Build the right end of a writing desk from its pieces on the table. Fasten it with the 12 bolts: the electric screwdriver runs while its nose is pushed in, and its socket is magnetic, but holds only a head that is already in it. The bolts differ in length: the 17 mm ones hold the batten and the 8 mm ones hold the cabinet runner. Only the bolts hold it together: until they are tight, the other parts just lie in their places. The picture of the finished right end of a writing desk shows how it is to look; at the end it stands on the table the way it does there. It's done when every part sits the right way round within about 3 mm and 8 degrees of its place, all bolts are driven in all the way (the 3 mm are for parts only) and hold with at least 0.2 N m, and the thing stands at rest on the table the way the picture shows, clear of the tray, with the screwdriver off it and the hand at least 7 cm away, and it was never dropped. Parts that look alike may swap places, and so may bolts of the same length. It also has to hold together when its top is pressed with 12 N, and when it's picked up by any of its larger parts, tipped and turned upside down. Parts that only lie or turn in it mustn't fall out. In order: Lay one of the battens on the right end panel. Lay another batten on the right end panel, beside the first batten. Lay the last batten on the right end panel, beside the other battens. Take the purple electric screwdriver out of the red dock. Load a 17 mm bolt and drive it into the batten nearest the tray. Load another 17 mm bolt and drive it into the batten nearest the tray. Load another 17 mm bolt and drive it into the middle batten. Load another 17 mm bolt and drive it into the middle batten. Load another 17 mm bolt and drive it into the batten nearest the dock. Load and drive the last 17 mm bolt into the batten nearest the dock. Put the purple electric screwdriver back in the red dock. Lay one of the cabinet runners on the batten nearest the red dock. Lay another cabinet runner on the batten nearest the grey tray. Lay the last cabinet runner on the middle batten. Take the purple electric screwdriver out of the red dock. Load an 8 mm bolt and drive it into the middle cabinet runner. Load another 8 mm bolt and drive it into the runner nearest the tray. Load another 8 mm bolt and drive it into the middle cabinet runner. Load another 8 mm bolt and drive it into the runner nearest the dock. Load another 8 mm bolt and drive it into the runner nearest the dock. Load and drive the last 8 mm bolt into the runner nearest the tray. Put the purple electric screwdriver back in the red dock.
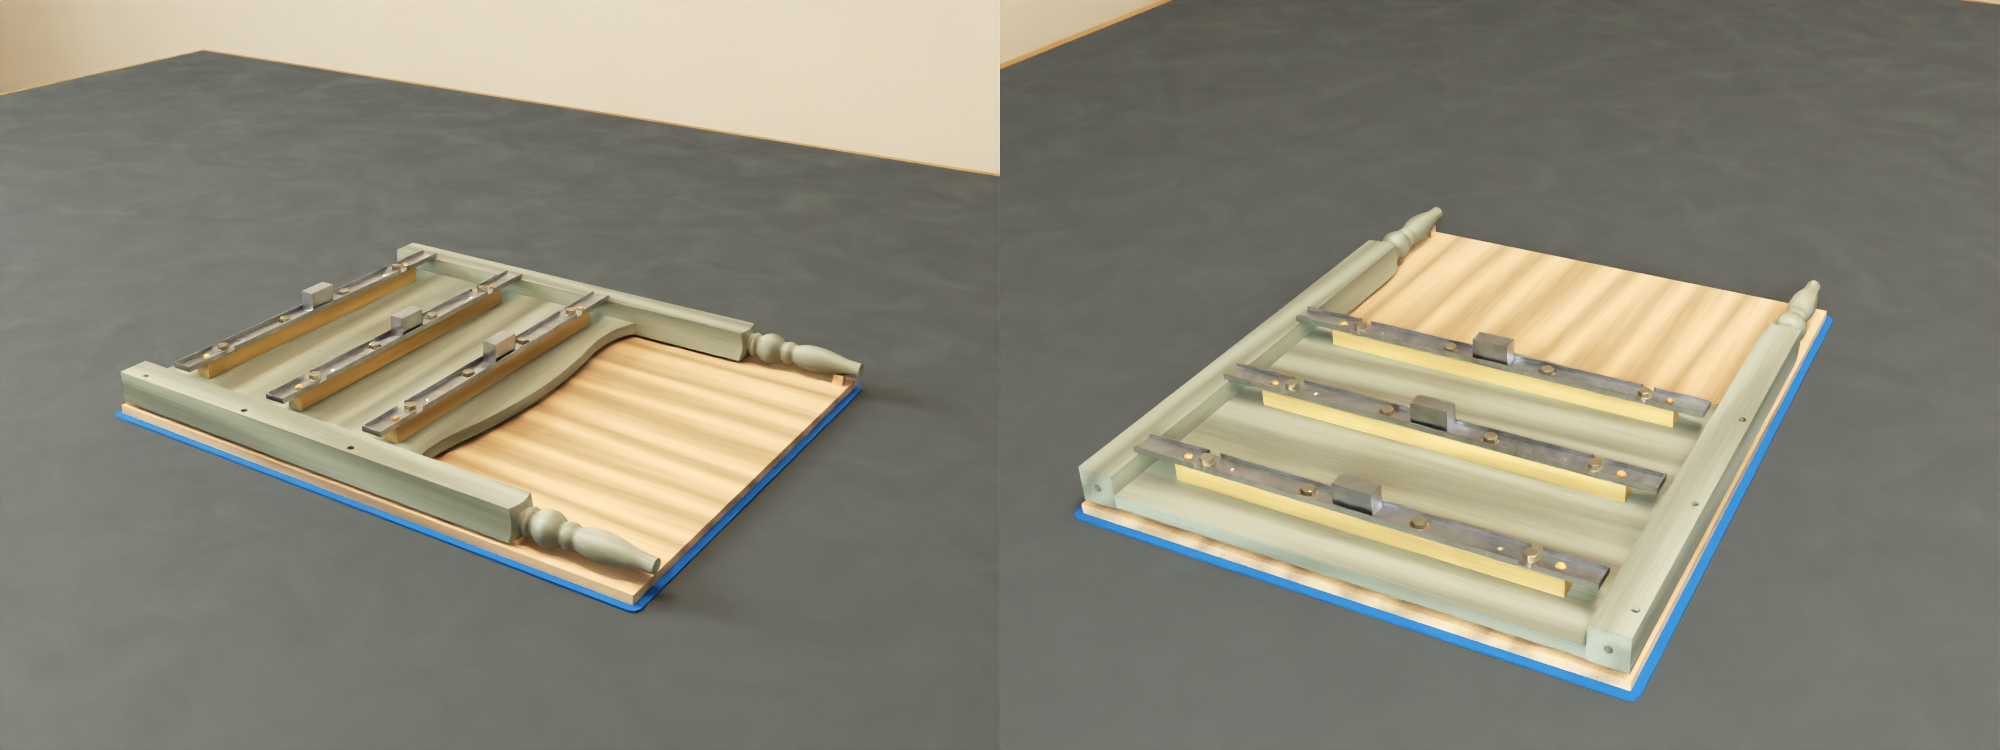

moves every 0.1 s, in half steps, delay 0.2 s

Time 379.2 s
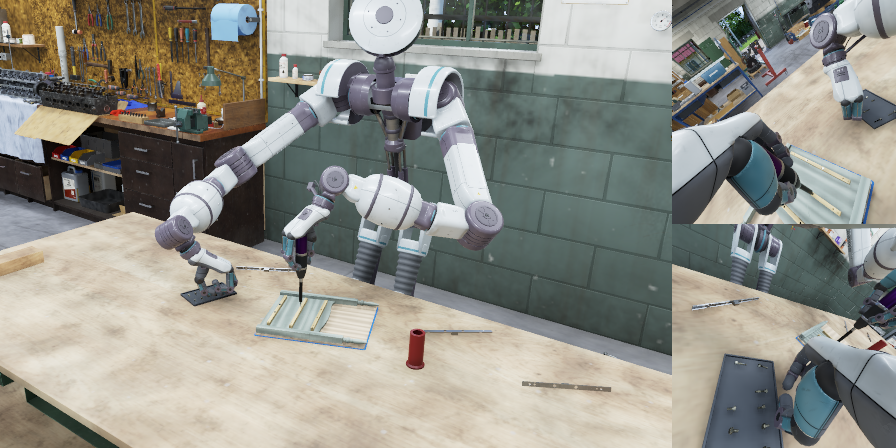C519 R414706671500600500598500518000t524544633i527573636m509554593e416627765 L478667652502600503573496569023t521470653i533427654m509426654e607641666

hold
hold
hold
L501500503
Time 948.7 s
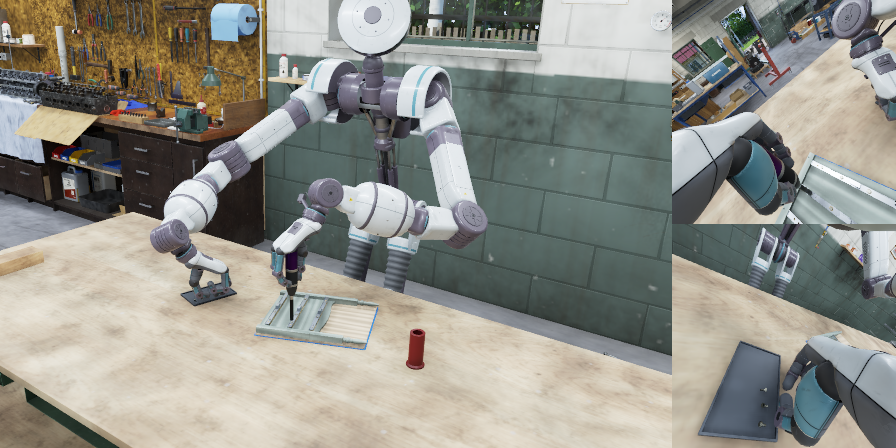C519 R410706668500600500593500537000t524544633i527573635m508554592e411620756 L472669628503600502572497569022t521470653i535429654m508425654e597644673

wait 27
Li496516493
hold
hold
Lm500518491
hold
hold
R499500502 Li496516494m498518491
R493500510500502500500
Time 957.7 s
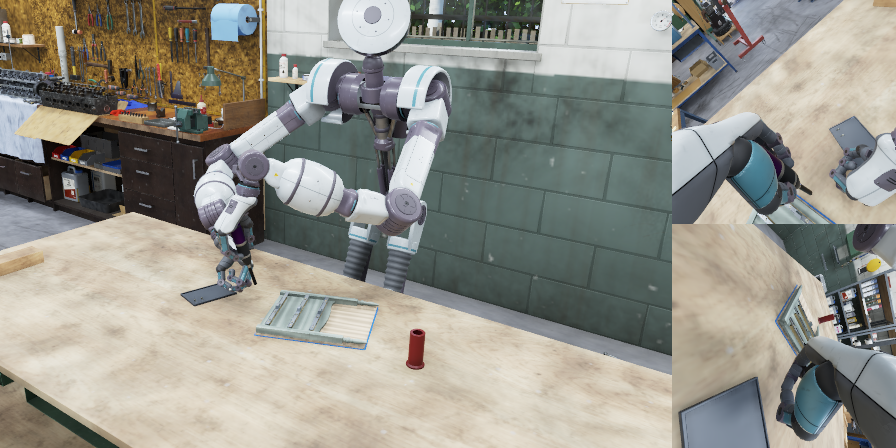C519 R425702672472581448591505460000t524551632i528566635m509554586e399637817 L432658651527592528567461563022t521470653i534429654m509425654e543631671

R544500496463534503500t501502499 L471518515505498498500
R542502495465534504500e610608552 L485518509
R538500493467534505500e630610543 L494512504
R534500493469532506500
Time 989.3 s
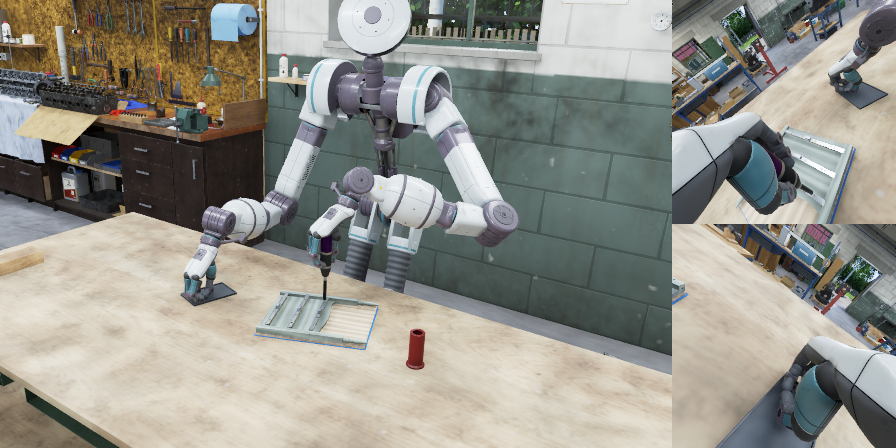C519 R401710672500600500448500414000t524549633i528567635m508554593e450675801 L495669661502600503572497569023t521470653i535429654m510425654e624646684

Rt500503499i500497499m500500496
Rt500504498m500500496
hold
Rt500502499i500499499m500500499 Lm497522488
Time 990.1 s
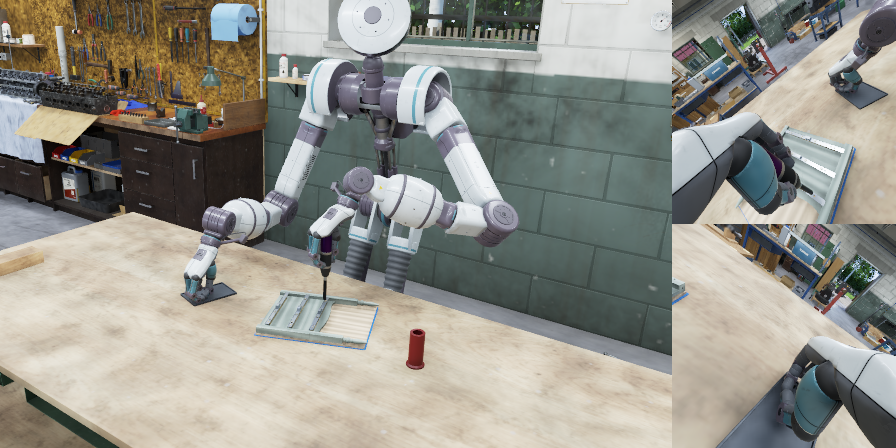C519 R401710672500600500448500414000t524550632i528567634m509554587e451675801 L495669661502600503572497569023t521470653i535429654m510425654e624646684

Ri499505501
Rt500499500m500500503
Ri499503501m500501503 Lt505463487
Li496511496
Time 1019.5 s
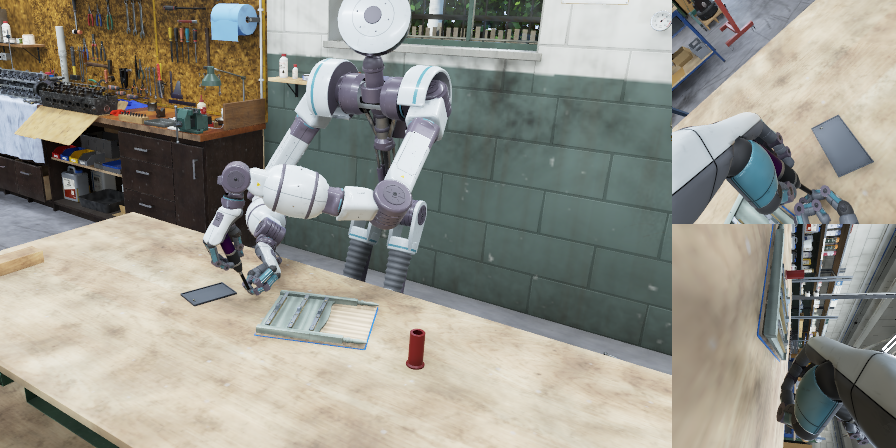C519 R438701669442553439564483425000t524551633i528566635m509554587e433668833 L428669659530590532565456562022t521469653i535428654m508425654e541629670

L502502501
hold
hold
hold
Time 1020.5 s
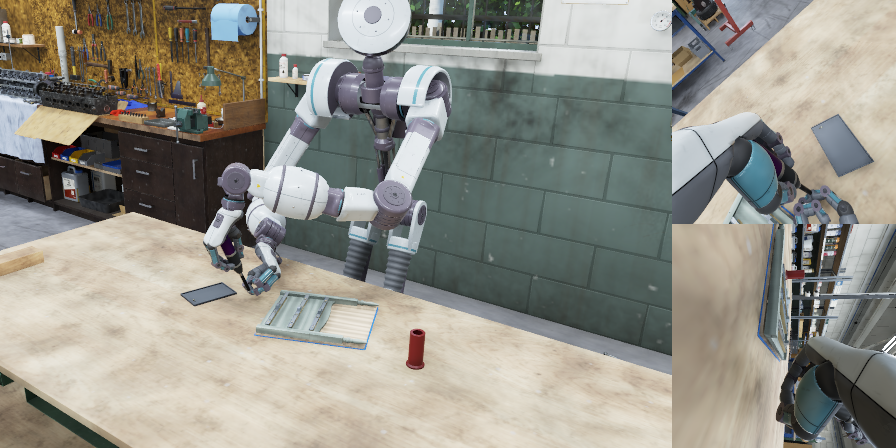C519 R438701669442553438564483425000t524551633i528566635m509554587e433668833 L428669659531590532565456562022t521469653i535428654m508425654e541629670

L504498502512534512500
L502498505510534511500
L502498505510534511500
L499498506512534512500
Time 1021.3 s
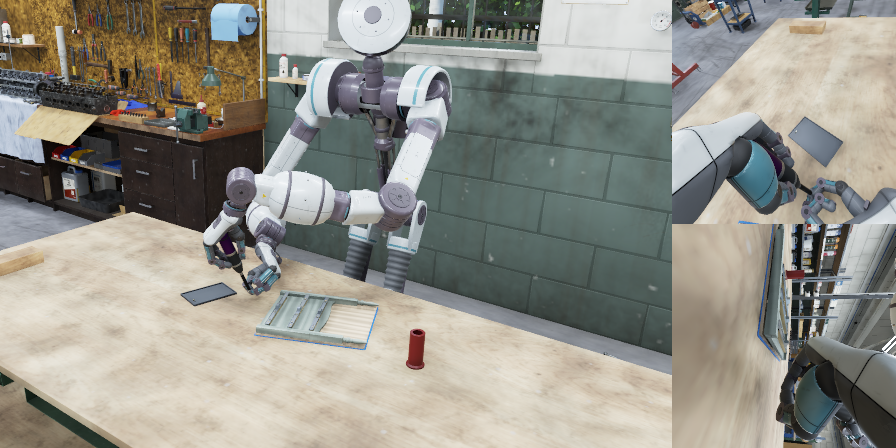C519 R438701669442553438564483425000t525551633i528566635m509554587e433668833 L428669660532590530592463514022t521469653i535428654m508425654e543629670

L501500498510534511500
L503500499512534512500
Rt500504497i500498499 L504498500512532512500
Rm500500499 L504498502508520506500m499521489
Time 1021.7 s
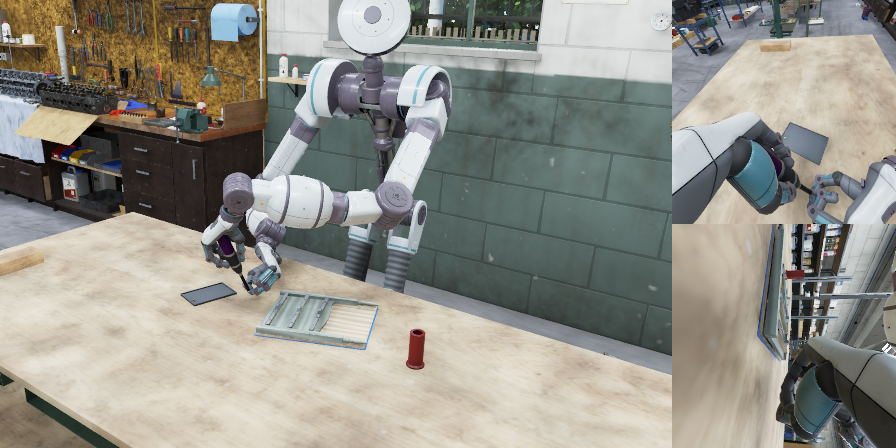C519 R438701669442553438564483425000t525551633i528566635m509554587e433668833 L427669660532590529595471487022t521469653i535428654m508425654e541629670

Rt500505496i501497498 L502498501499494497500
Ri501496498m500500498 L499498502491474491500
Rt500506496m500500498 L502500501490466489500
Rt500504498i500499500 L500500500490464489500
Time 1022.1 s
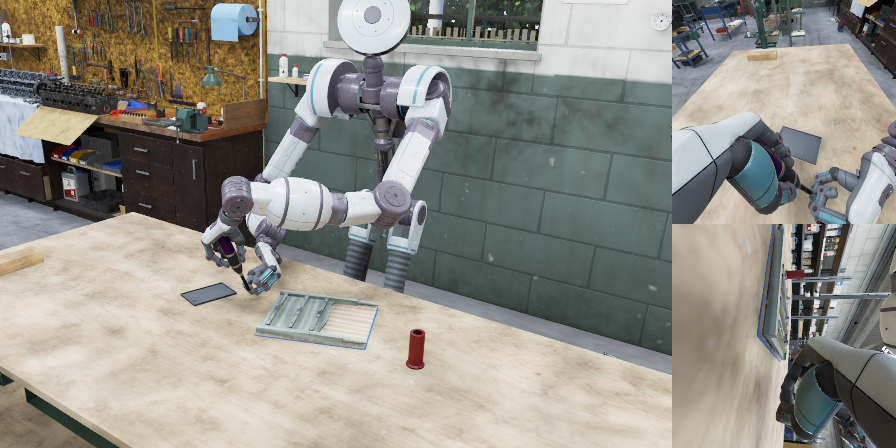C519 R438701669442553438564483425000t525550633i528566635m509554586e433668833 L428669660532590529595471487023t521469653i535428654m509425654e541629670

Rm500500501 L500500500490464489500
L500500500488464488500
L500500500488464488500
Rm500500501 L502500501490464489500
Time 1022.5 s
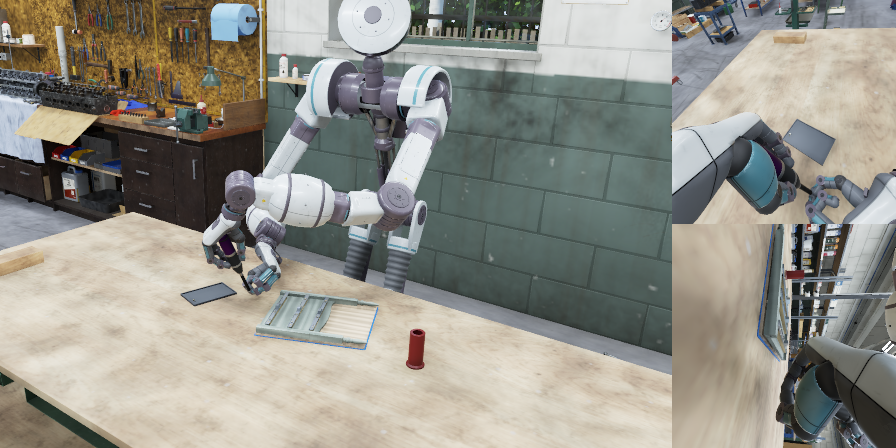C519 R438701669442553438564483425000t525550633i528566635m509554585e433668833 L428669659532590530593464510023t521469653i535428654m509425654e543629670

L502500501489464491500
L500500500487464490500
L500500500488464488500
L500500500490464489500
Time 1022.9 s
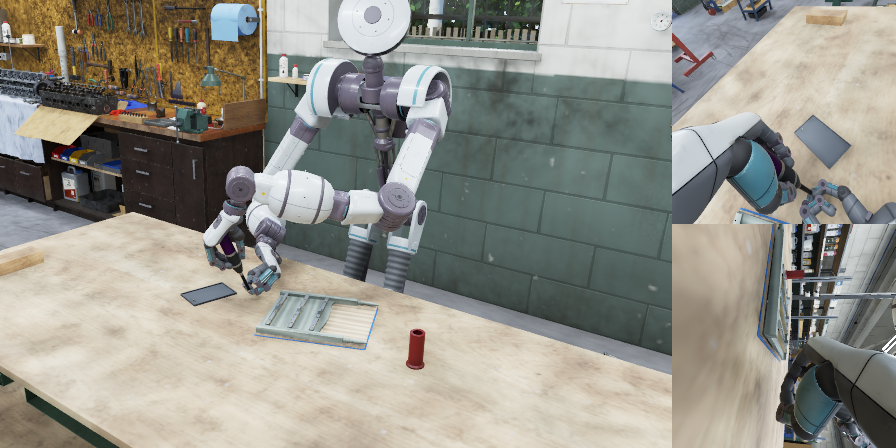C519 R438701669442553438564483425000t525550633i528566635m509554586e433668833 L428669659531590531582458539023t521469653i535428654m509425654e543630670

L500500500490464489500
L502500501493478492500
L501500503499504502500
L499500502507526508500
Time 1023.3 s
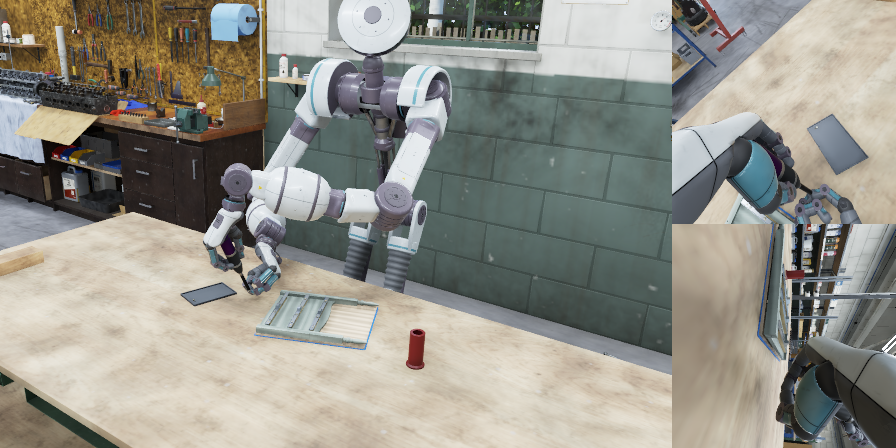C519 R438701669442553438564483425000t525550633i528566635m509554586e433668833 L428669659530590532568456559023t521469653i535428654m509425654e541630671

L500500500510534511500
R500498500 L500498500510534511500
L501500503510534511500
L501500503509528509500
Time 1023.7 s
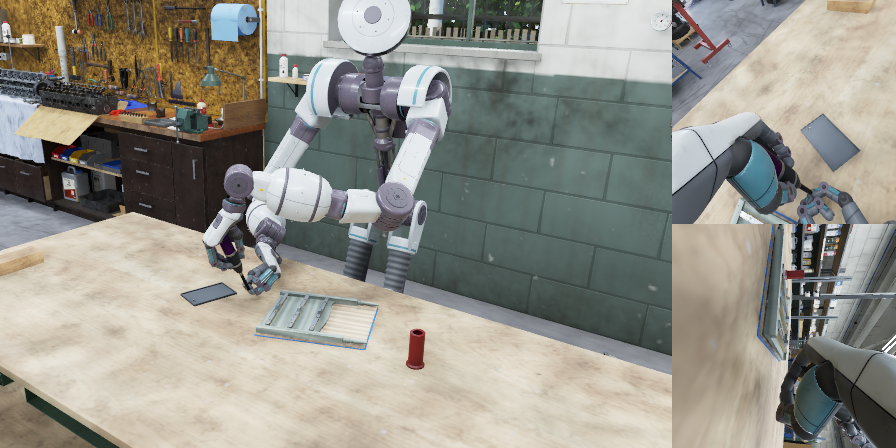C519 R438701669442553438564483425000t525550633i528566635m509554586e433668833 L428669659531590531582458540023t521469653i535428654m509425654e543630670

L502498501506514505500
L500498500
hold
hold
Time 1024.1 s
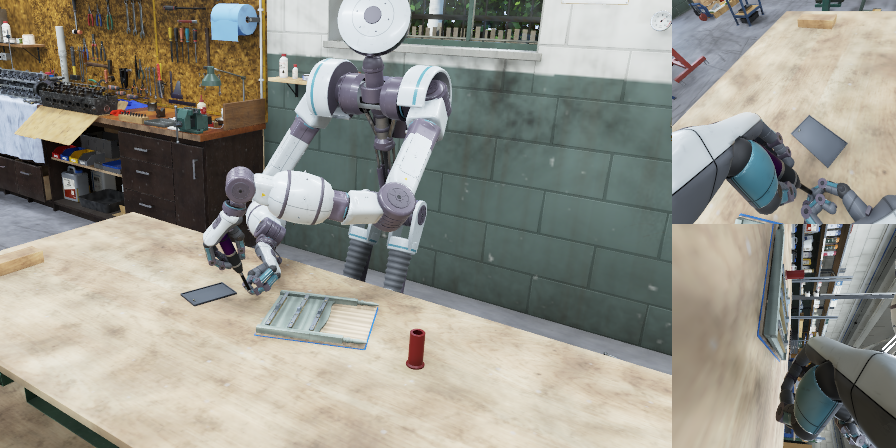C519 R438701669442553438564483425000t525550633i528566635m509554586e433668833 L428669659531590531588460527023t521469653i535428654m509425654e543630670

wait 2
Lt505465488
L500496500498496499500
L501494498496490498500
L499490497494482495500t504465488
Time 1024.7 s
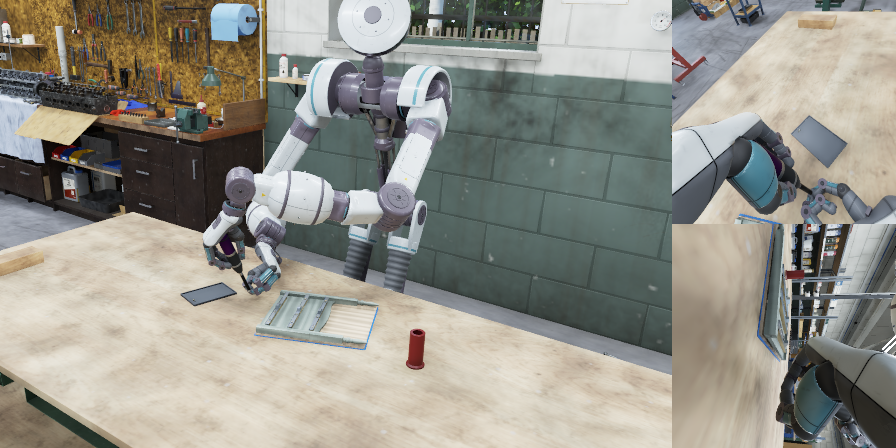C519 R438701669442553438564483425000t525550633i528566635m509554586e433668833 L428669659531590531587460528023t521470653i535428654m509425654e543630670

L498486495491474491500
L495482496489470491500
L495482496489468491500
L494484495491470491500
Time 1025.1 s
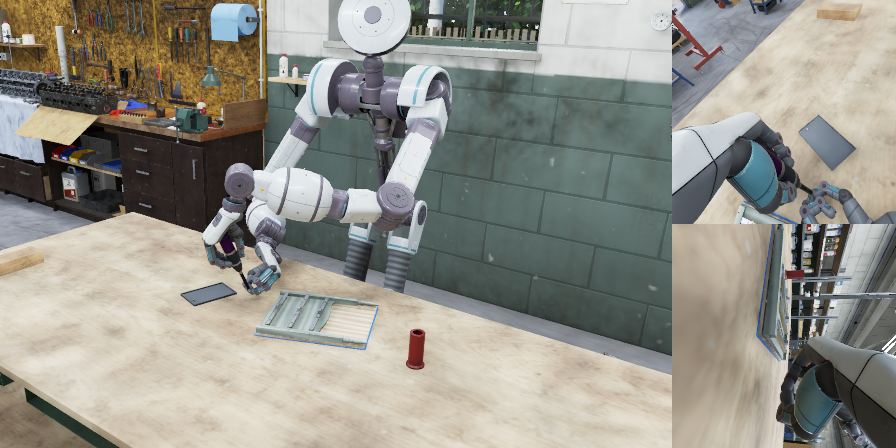C519 R438700669442553438564483425000t524551633i528566635m509554586e433668833 L427667658531590531579458545023t522470653i535428654m509425654e542629670

R500502500 L493482492491474491500
L490482489492482494500
R500500500 L488484488
L493490492499498497500
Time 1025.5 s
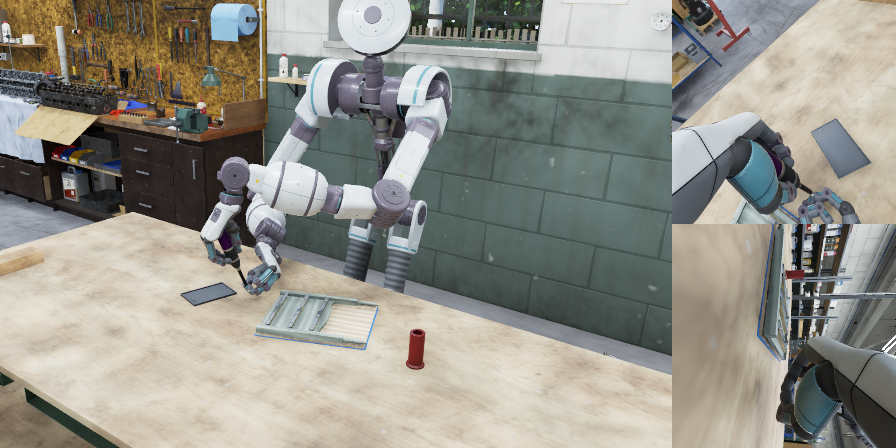C519 R438701669442553439564483425000t524551633i528566635m509554586e433668833 L426664657530590531567457561023t522470653i535428654m509425654e539628670

L497494497
hold
hold
hold
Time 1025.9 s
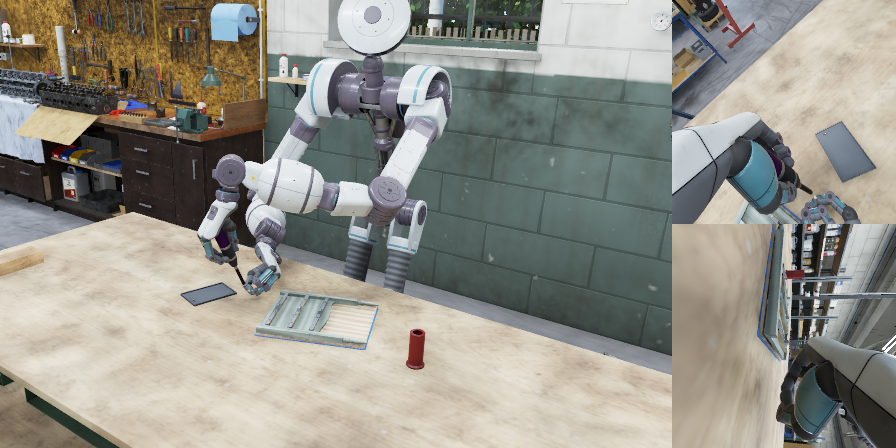C519 R438701669442553439564483425000t524551633i528566635m509554586e433668833 L425663656531590531565456562023t522470653i535428654m509425654e537625670

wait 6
L501500503
L504506506
L509512509
L512518512
L512518512
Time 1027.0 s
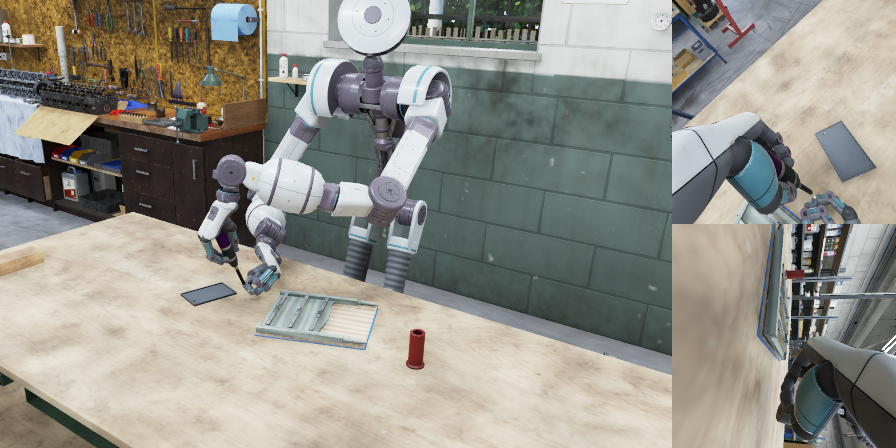C519 R438701669442553438564483425000t524551633i528566635m509554586e433668833 L425664657531590531565456562023t522470653i535428654m509425654e538627670

L509516509
L505510504t503465488
R500498500 L503506503
L503506503
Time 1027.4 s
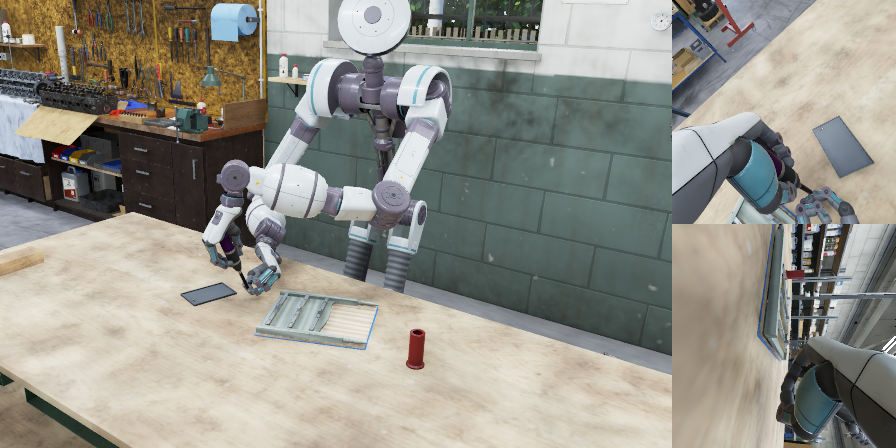C519 R438701669442553438564483425000t524551633i528566635m509554586e433668833 L427668658530590531565457562023t522470653i535428654m509425654e540629671

L502504501
L502502501
hold
hold
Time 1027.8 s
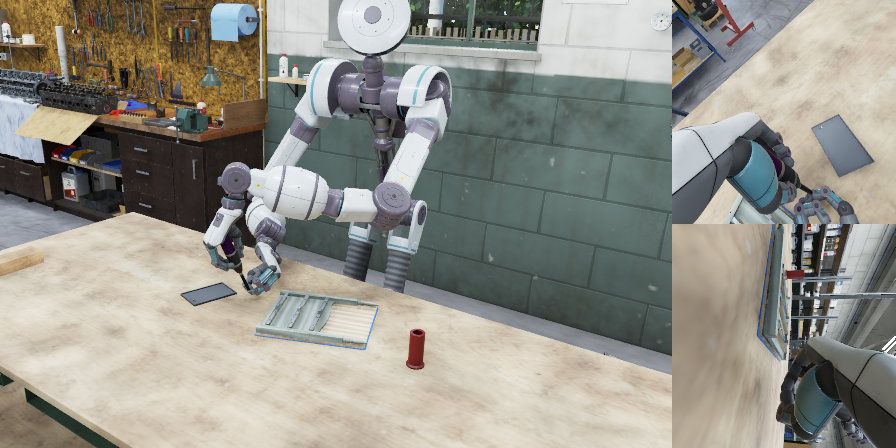C519 R438701669442553439564483425000t524551633i528566635m509554586e433668833 L428669659531590531565456562023t521470653i535428654m509425654e541630671

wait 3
L500500500
L498500499502502501500
L500500500505512504500
L503498499507526510500
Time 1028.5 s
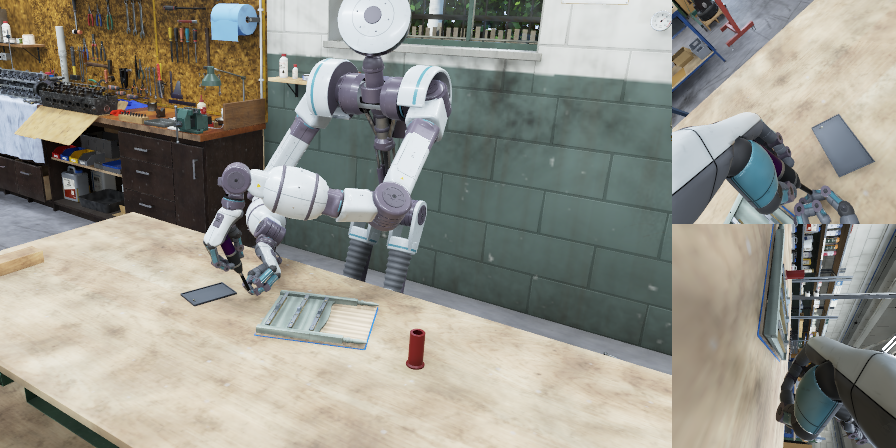C519 R438701669442553438564483425000t524551633i528566635m509554586e433668833 L428669659531590531565456562023t521470653i535428654m509425654e540630671

L504498500510532511500
L503498503512534512500
L499498506512534512500
L499498506510534511500
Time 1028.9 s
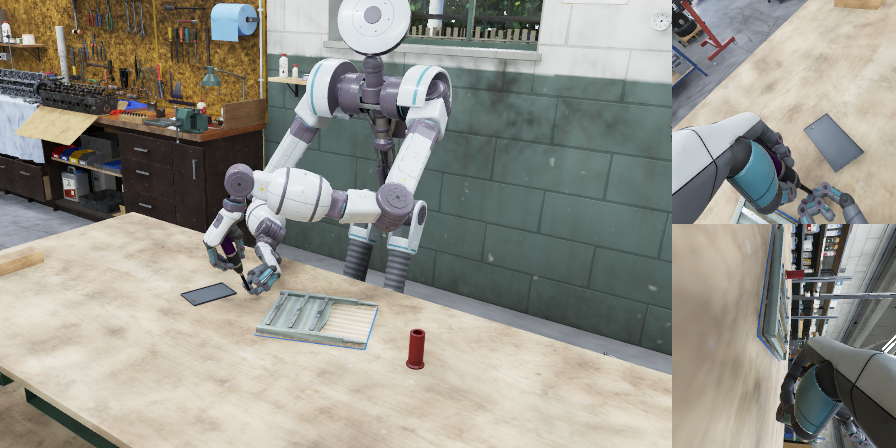C519 R438700669442553438564483425000t525551633i528566635m509554586e433668833 L428669659531590530580458543023t521470653i535428654m509425654e543631671

L498498505512534512500
L496498505513534510500
L497500501513534510500
Ri500498499 L496500500512534512500i496514494
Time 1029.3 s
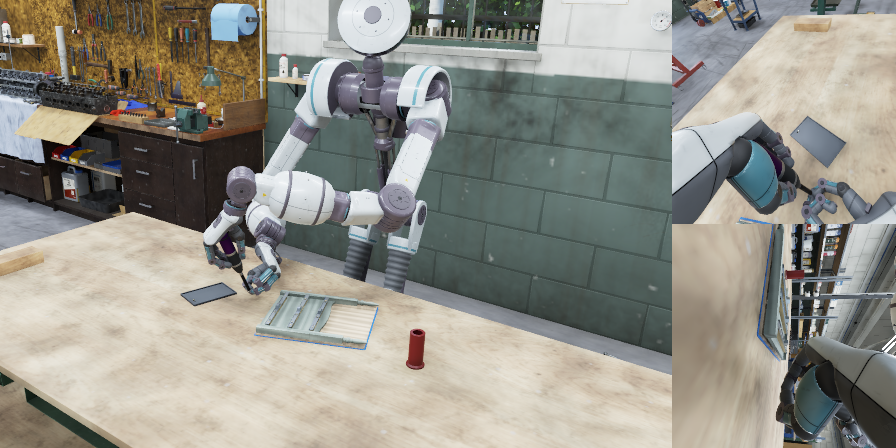C519 R438701669442553438564483425000t525551633i528566635m509554586e433668833 L428669660531590529590462521023t521470653i535428654m509425654e544631671

Rt500505497 L498500499512532512500
Ri501497499m500500499 L501498498513532510500
Rt500506496i501496498 L503498499513534510500
Rm500500498 L504498502510530511500
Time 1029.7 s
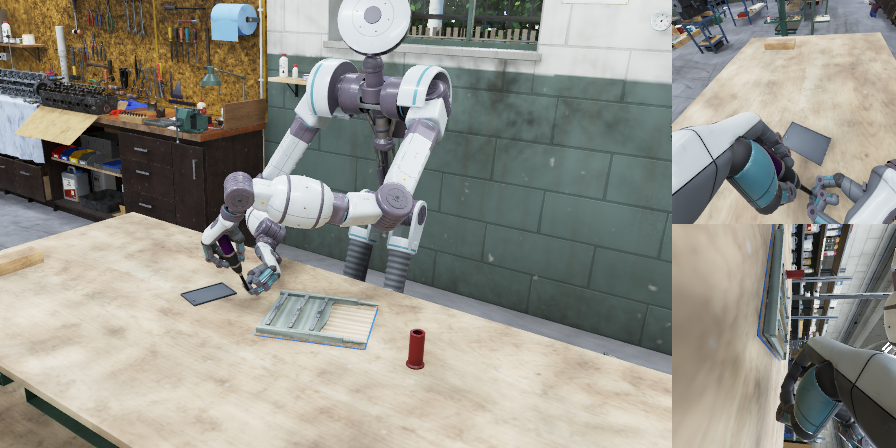C519 R438700669442553438564483425000t525551633i528566635m509554586e433668833 L427669660531590529595470491023t521470653i535428654m509425654e541630671

Rt500507496i500495498m500500498 L502498501503508503500t504465488
Rm500501497 L502498501496482494500
Rt501508495i501494497 L501498503492468490500
Rt501509495m500501498 L502500501490464489500
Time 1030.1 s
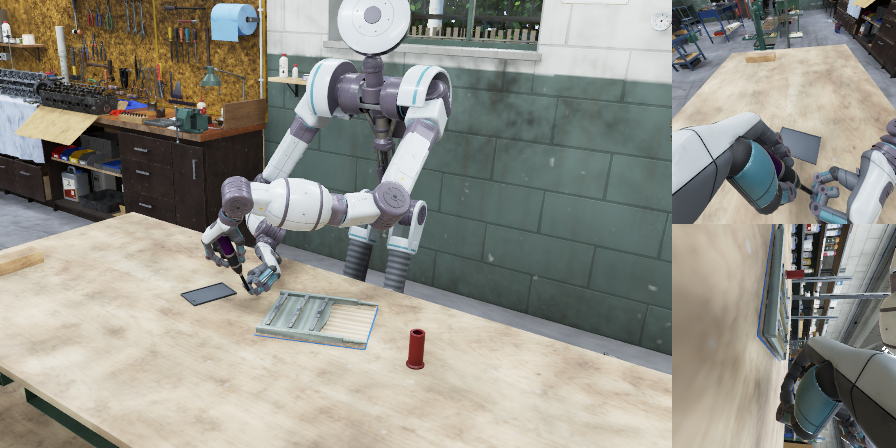C519 R438701669442553438564483425000t524551633i528566635m509555584e433668833 L428669660531590529595472484023t521470653i535428654m509425654e540630671

Rm500500498 L500500500488464488500
Rt500506496i500497498m500500499 L500500500490464489500
Rt500504498i500499500m500499501 L500500500490464489500
Rm500499503 L500500500490464489500
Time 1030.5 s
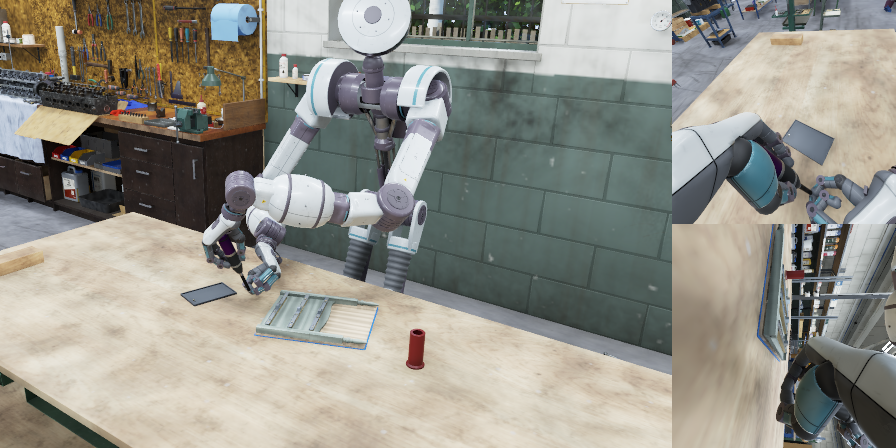C519 R438701669442553438564483425000t524551633i528566635m509555581e433668833 L428669660531590530593464511023t521470653i535428654m509425654e543631671

R500498500m500499504 L500498500489466491500
Rt500504497 L502498501489466491500
Rm500500502 L502500501488464488500
R500502500m500500502 L500500500488464488500
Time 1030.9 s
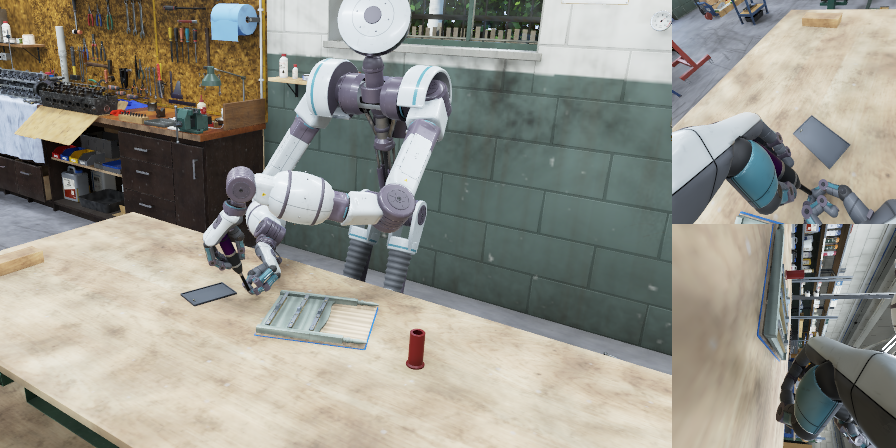C519 R438700669442553438564483425000t524551633i528566635m509554584e433668833 L428669659531590530585460533023t521470653i535428654m509425654e543631671

L500498500490464489500
L500498500492468490500m498522488
L500498500497490497500
Ri500498499 L499498502505516504500
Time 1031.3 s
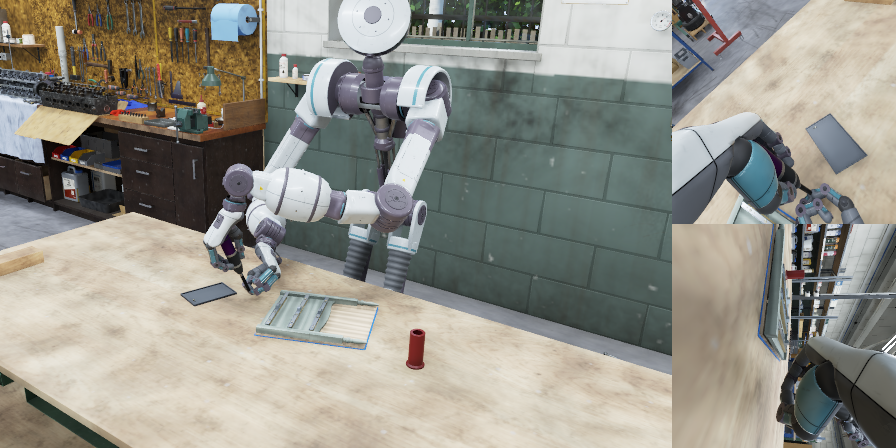C519 R438701669442553438564483425000t524550633i528566635m509554586e433668833 L428670659530590531570457557023t521470653i535428654m509425654e542631672

Rt501505497m500500499 L500498500508530510500
Rt501506497i501497499 L500498500510534511500m499521489
Rm500501498 L502498501512534512500
Rt501507496i501496498m500501498 L499498502512534512500
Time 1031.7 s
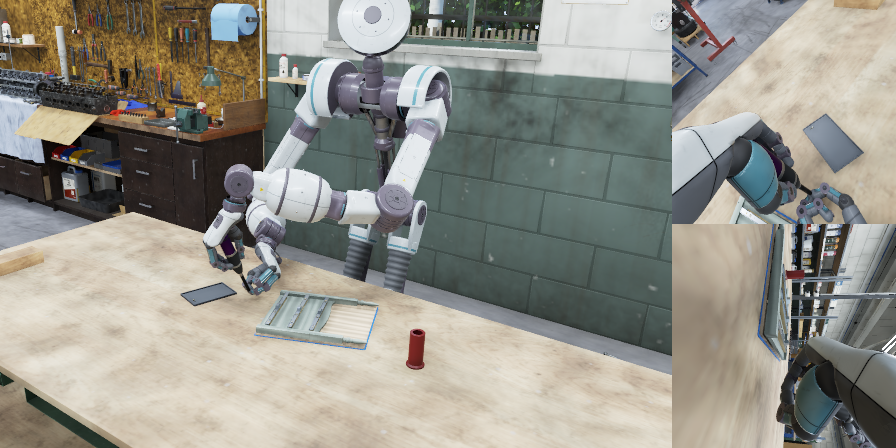C519 R438701669442553438564483425000t524550633i528566635m509554586e433668833 L428670659531590530580458544023t522470653i534428654m509425653e543632671

Rt501505497i500498499 L499500502507522508500
Ri500499500 L499498502m498522488
Rm500499501
Ri500498499
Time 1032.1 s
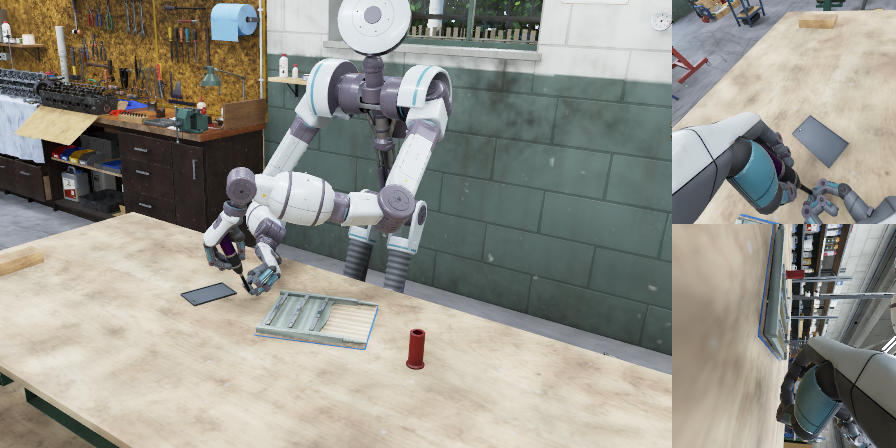C519 R438701669442553439564483425000t524551633i528566635m509555584e433668833 L428670659531590529588461528023t521470653i535428654m510425654e543632671

Rt501506497i500497499
Rm500500499
Rt501507496i501496498 Le467562564
Rm500501498 Li497514495
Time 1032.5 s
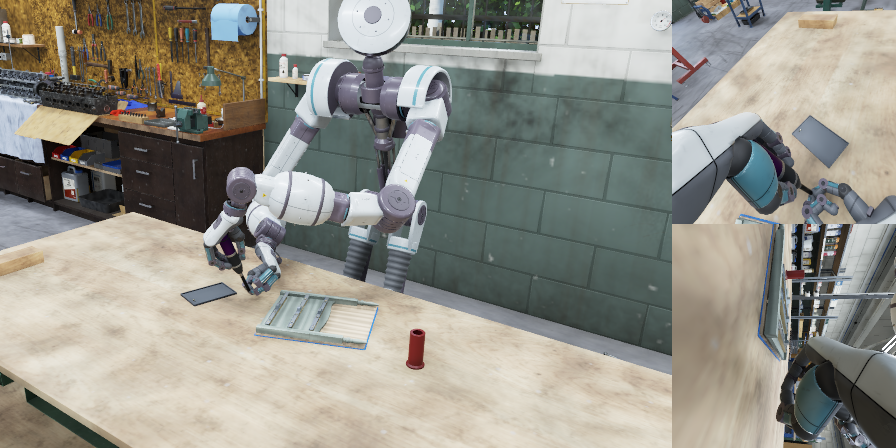C519 R438701669442553438564483425000t524551633i528566635m509554585e433668833 L428670659531590529588461528023t521470653i535428654m510425654e543632671

Rt501508496i501495498 L500502504500492496500e488520521
Rt500505497i500498499 L498488495494484493500e503482484
Rt501504498i500499500m500500501 L500488496494476493500i496513495e505476480
R502502501m500499502 L500486496493472490500e504470476
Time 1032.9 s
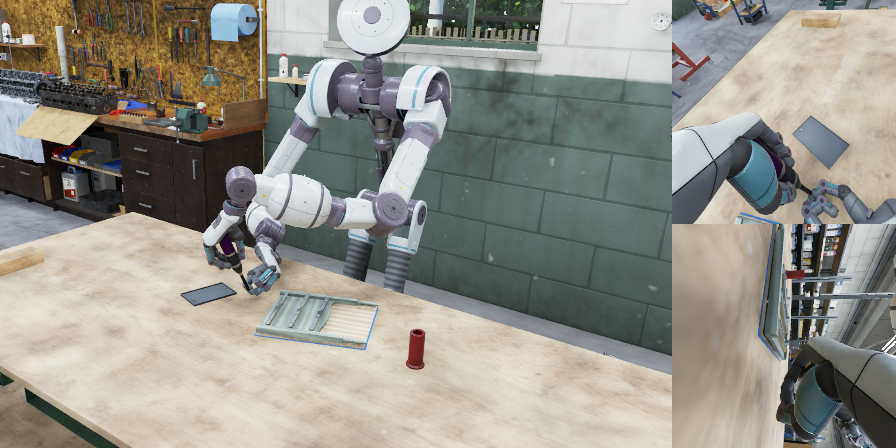C519 R438700669442553438564482425000t524551633i528566635m509555583e433668833 L427669659531590530585460533023t521470653i536428654m511424654e539638678

Ri500498499m500499503 L495478496492468490500e500462471
Ri501497499 L495482496492468490500e497460472
R500502500i501497498 L494484493493472492500e494462475
Rt501504498i501496498m500501500 L490478489493478492500
